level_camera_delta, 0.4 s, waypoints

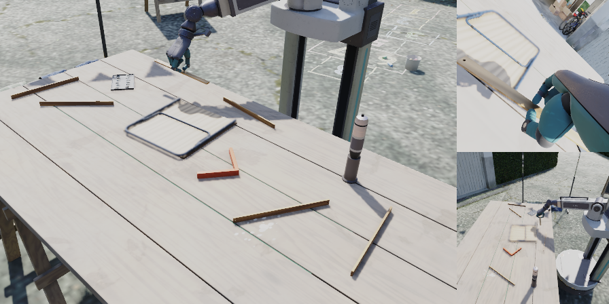R -180 750 1679, 5 100 3, -62 6 -78, 0, tips 18 35 104, 19 61 104, 7 33 72, -8 29 65, -17 31 58. Base. Camera 853, 1 56 83, 100 -1 0

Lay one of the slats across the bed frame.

R574542355503498496500t501505497i501496498m500499501r500500498l501500501 B500500500
